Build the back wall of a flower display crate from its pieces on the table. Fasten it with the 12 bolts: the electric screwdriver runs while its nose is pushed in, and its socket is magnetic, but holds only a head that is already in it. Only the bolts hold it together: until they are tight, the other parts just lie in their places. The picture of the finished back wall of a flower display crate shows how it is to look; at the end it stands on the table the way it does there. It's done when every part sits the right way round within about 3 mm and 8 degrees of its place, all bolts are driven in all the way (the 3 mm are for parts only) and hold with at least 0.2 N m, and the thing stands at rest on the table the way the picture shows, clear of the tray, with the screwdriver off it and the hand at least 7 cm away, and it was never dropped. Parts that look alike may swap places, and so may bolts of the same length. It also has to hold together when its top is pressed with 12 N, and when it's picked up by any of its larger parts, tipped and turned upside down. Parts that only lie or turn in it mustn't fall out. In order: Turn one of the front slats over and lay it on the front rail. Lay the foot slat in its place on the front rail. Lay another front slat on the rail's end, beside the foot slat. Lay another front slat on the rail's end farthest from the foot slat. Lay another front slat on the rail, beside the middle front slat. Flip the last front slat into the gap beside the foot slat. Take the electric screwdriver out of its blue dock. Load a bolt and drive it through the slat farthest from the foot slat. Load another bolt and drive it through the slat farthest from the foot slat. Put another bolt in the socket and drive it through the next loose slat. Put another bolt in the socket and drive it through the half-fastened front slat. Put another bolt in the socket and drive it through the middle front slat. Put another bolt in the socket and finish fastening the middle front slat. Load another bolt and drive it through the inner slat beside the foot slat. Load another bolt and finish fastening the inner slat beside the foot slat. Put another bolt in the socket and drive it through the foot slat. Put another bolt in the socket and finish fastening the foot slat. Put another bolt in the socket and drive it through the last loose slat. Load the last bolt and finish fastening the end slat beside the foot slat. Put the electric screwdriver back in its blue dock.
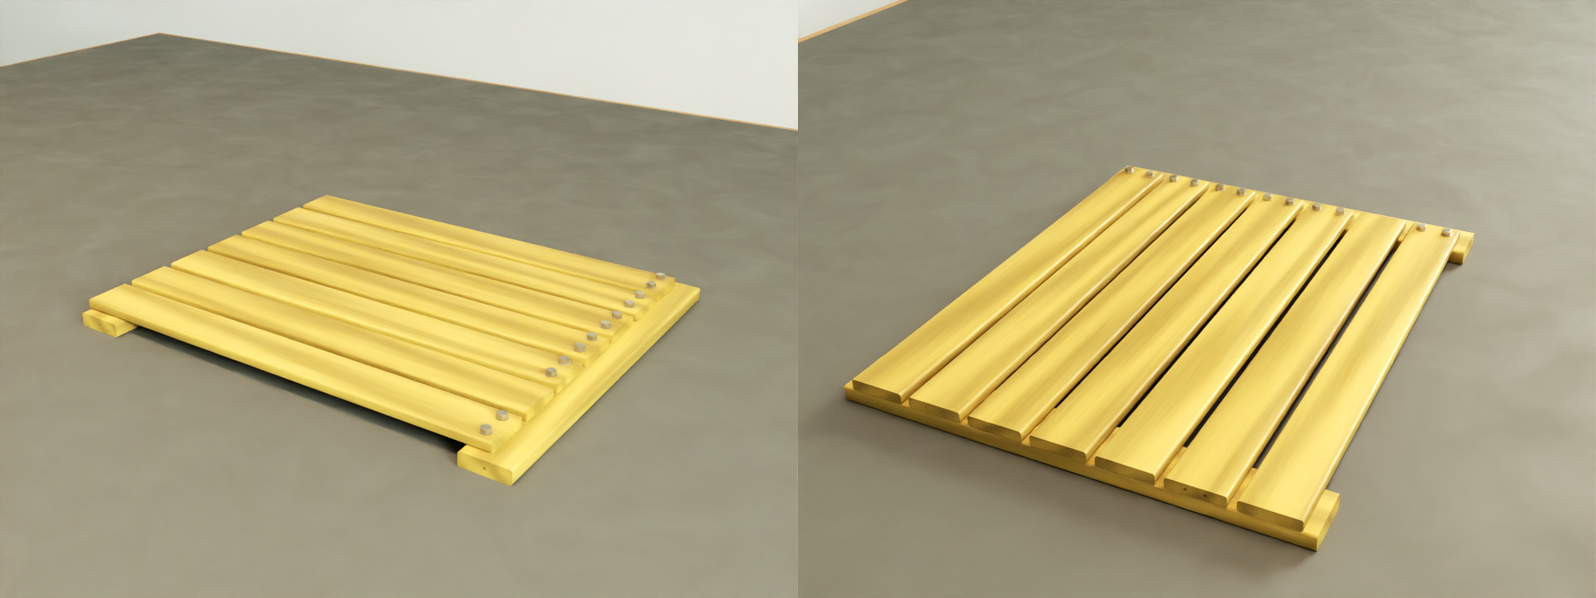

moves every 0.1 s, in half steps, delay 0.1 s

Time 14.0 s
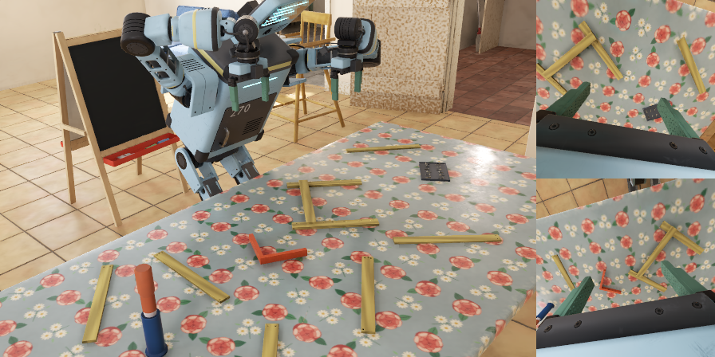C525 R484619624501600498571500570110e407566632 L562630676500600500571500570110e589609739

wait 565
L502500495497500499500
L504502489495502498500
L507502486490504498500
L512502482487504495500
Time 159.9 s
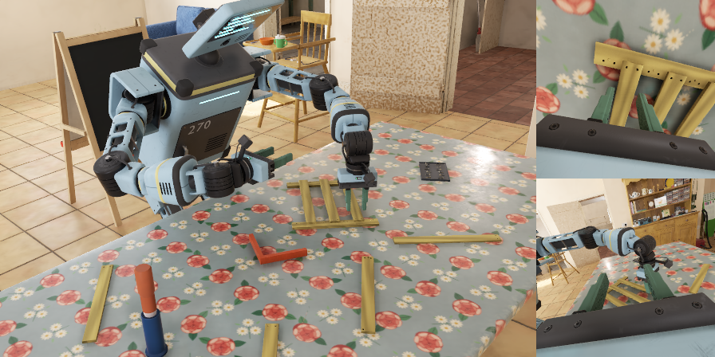C525 R505638574571502570570500429058e395644565 L560696604501600500400501497037e544625677

L501468502
L500476500
L499486498
hold
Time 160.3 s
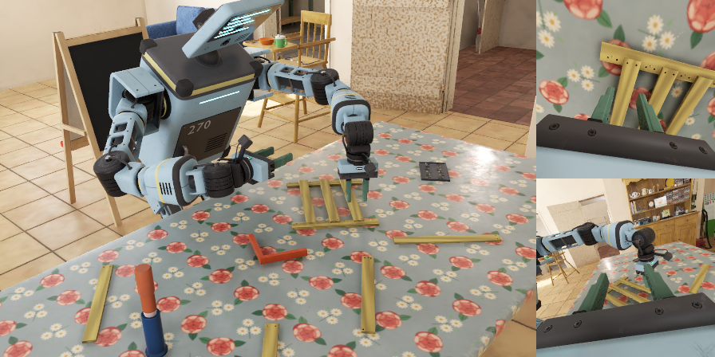C525 R505638574571502570570500429058e395644565 L560690604501600500400501497037e545622678

hold
hold
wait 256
L501500502500500500463
L500500509e505488507
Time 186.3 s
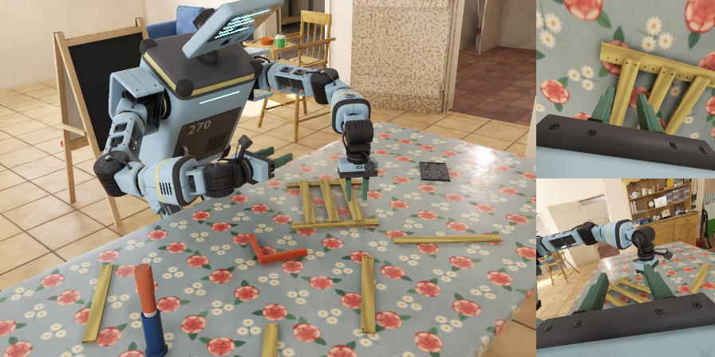C525 R505638574571502570570500429058e395644565 L560690604501600500400501497036e545622678

L499500522
L499498542500500500500
L498502564
L499498577500502500500
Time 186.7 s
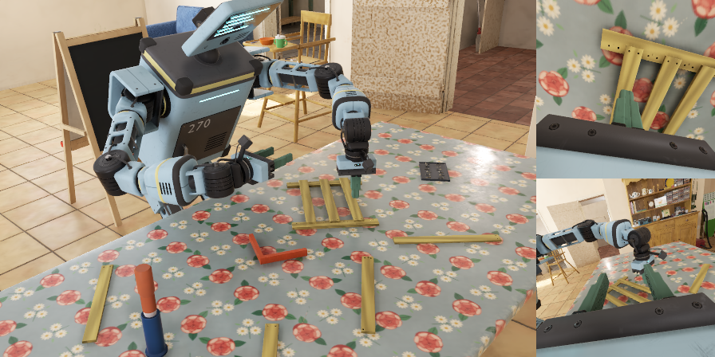C525 R505638574571502570570500429058e395643566 L560690612501600500400501497000e552617687

L499500588
L498502590501502502500
L497502593499502503500
L496504591
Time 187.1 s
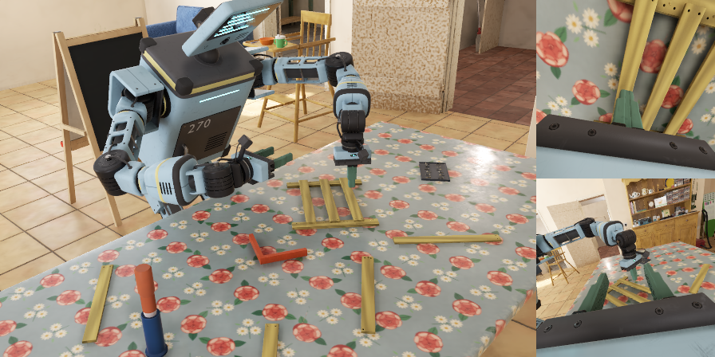C525 R505638574571502570570500429058e395643566 L559690632501600500400501499000e561613706

L498504590500502500500
L497508578
L498512560501502502500
L500520539e505500531
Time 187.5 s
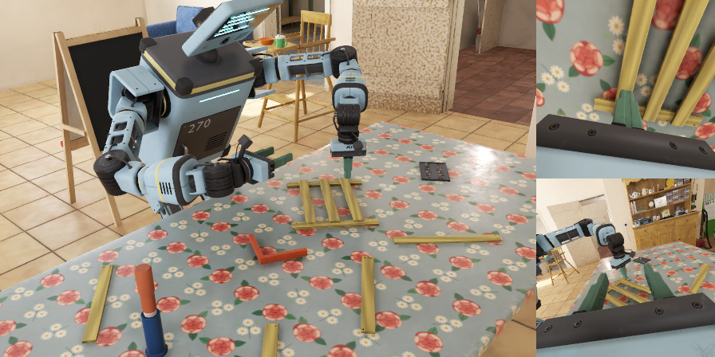C525 R505638574571502570570500429058e395643566 L559692649501600499400501500000e565613722

Re502504499 L501526522
L499528507
L500530504
L502518499
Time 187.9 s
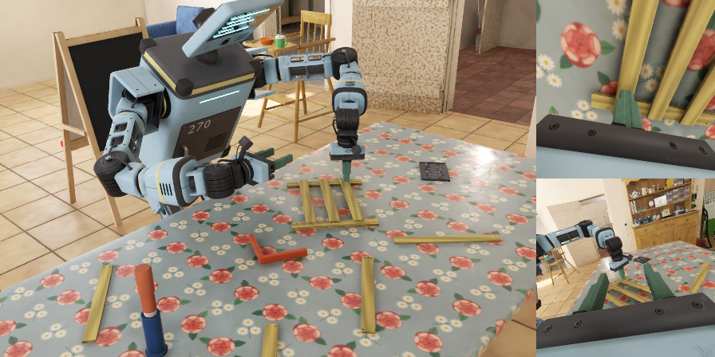C525 R505638574571502570570500429058e395644566 L559697652500600499400500501000e566615724

L501516502
L500508500
hold
hold
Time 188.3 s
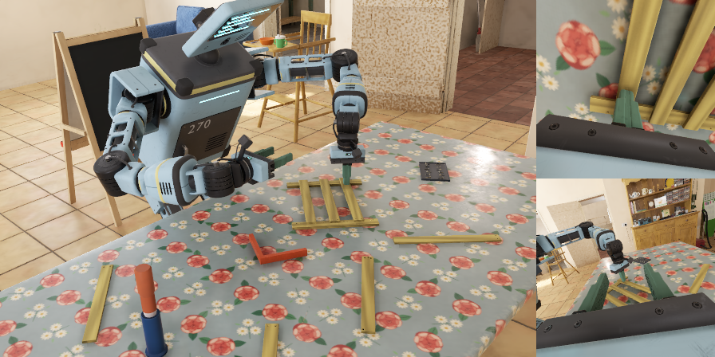C525 R505638574571502570570500429058e395644566 L559700652500600500400500501000e566616723

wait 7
L500502500
hold
L500502500
L500502500
L500504500
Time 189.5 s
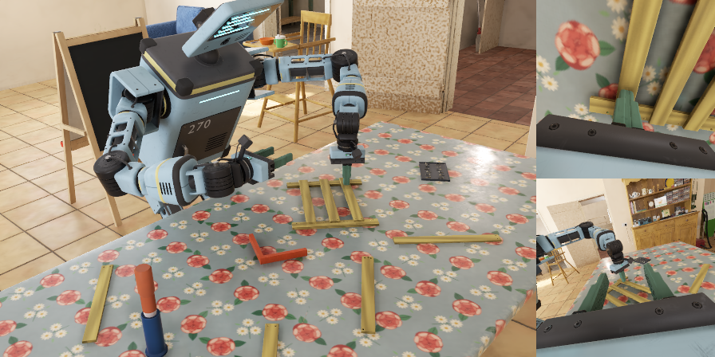C525 R505638574571502570570500429058e395644566 L559700652500600500400500501000e566616723

hold
L502504499
hold
L503502501
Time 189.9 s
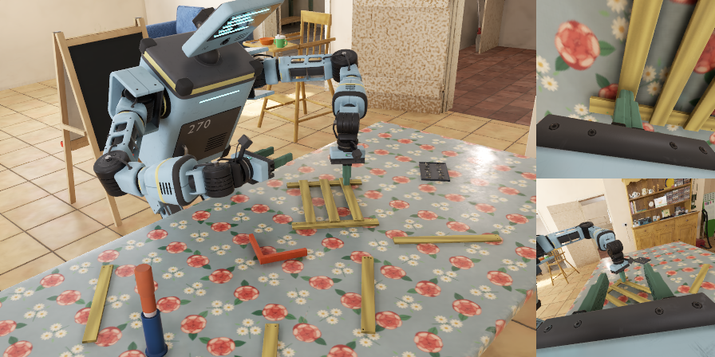C525 R505638574571502570570500429058e395644566 L559700652500600500400500501000e566617723

hold
L502502499
L502502499
L503500501
L501502502
